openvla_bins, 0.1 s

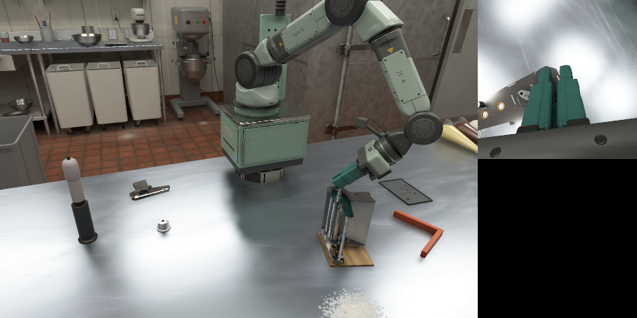R 254 55 814, -67 56 49, 28 -42 86, 8. Camera 579, 1 -90 -44

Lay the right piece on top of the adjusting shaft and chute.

128 129 129 129 130 130 1
